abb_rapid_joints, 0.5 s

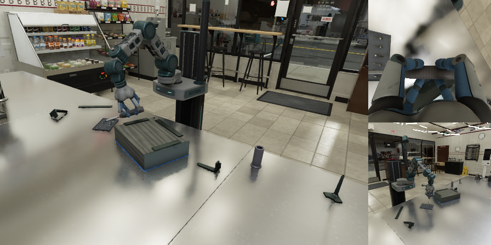R joints -31 28 36 97 -18 63 -77, 540 161 852, -30 12 -95, -6 99 15, 43, tips 0 -31 155, 31 0 155, 0 31 155, -31 0 155. Torso joints 565. Base. Camera 1299 1162 1358, -70 -58 -41, -65 76 5
MoveAbsJ [-30.8,28.0,36.4,96.7,-17.8,62.6,-77.2], vmax, fine, tool0;
g_MoveTo 42.8;
Set_thumb [0.0,-31.2,155.0];
Set_index [31.5,0.0,155.2];
Set_middle [0.0,30.5,155.1];
Set_ring [-31.3,0.0,155.3];
Set_torso [565.3];
Set_base [0.0,0.0,0.0];

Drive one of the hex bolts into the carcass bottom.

MoveAbsJ [-29.2,30.7,40.3,94.1,-26.3,56.9,-68.0], vmax, fine, tool0;
g_MoveTo 28.0;
Set_thumb [0.0,-11.9,146.4];
Set_index [-1.4,1.0,136.4];
Set_middle [0.0,-2.4,136.2];
Set_ring [0.4,1.0,138.3];
